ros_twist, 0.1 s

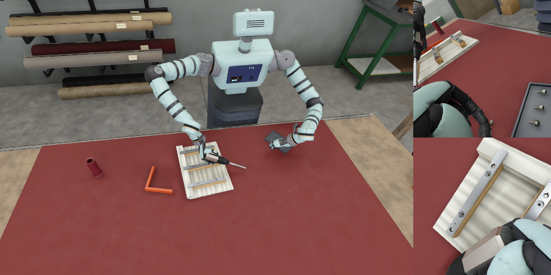R 552 -226 99, 27 88 -38, 22 -45 -87, 25, tips 13 20 104, 18 60 105, 3 56 105. L 470 116 17, -28 0 -96, 0 100 0, 0, tips 14 -33 90, 16 -43 92, 6 -38 53. Base. Camera 1181 -383 981, -65 11 -75, 15 99 1

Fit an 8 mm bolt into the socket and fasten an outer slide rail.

right_twist: {linear: {x: 0.000, y: 0.000, z: 0.000}, angular: {x: 0.00, y: 0.00, z: 0.00}}
right_gripper: {position: 0.010}
right_thumb: {thumb_x: 0.000, thumb_y: 0.000, thumb_z: 0.000}
right_index: {index_x: 0.000, index_y: 0.000, index_z: 0.000}
right_middle: {middle_x: 0.000, middle_y: 0.000, middle_z: 0.000}
left_twist: {linear: {x: 0.069, y: -0.056, z: -0.004}, angular: {x: 0.02, y: -0.01, z: 0.69}}
left_gripper: {position: 0.000}
left_thumb: {thumb_x: 0.011, thumb_y: 0.005, thumb_z: -0.005}
left_index: {index_x: 0.000, index_y: 0.000, index_z: 0.000}
left_middle: {middle_x: 0.000, middle_y: 0.000, middle_z: 0.000}
cmd_vel: {linear: {x: 0.000, y: 0.000}, angular: {z: 0.00}}
